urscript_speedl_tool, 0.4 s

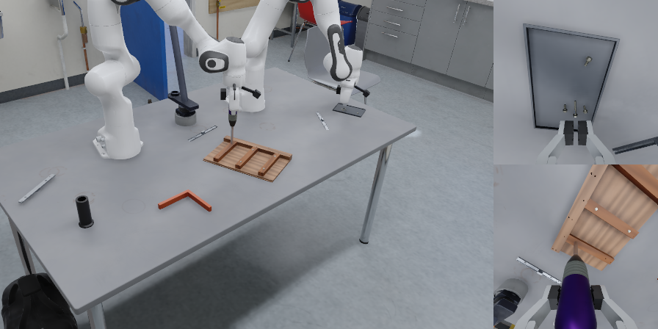R -21 798 1669, 0 100 -1, 5 -1 -100, 35. L 537 941 2088, 0 100 0, -33 0 -94, 5. Camera 986, 2 54 84, 100 -4 0

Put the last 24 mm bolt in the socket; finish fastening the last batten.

speedl(in_tool([0.007, 0.030, -0.003, 0.16, -0.04, 0.00]), a=5) # right
rq_move(254) # right
speedl(in_tool([0.000, 0.000, 0.000, 0.00, 0.00, 0.00]), a=5) # left
rq_move(231) # left
